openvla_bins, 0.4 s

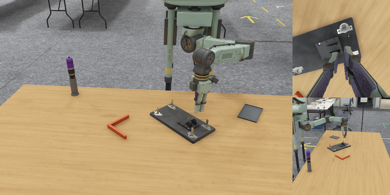R 236 45 1239, 0 87 50, 36 46 -81, 12. Base. Camera 788, -1 -87 -50

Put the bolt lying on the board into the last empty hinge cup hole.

144 153 130 129 136 132 25 128 128 128
